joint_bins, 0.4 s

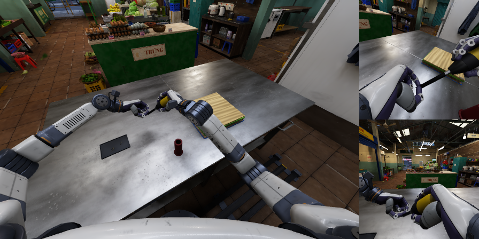R joints 34 12 -41 114 19 -57 57, 557 89 228, 23 71 -67, 91 9 41, 27, tips 15 23 124, 23 65 125, 6 66 125, -10 43 56, -22 42 51. L joints 49 53 -54 89 105 -48 15, 585 172 131, -24 -70 -67, -96 28 5, 0, tips 17 -41 106, 19 -54 108, 7 -45 64, -10 -42 58, -22 -41 52. Torso joints 649. Base. Head 0 48. Camera 129 0 599, 67 0 -74, 0 -100 0

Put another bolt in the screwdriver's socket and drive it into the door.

128 128 128 128 128 128 128 31 128 128 128 128 128 128 128 128 128 128 128 128 128 128 128 135 130 122 135 114 128 148 0 128 127 127 128 128 128 128 128 128 128 127 127 128 127 127 128 128 128 128 128 128
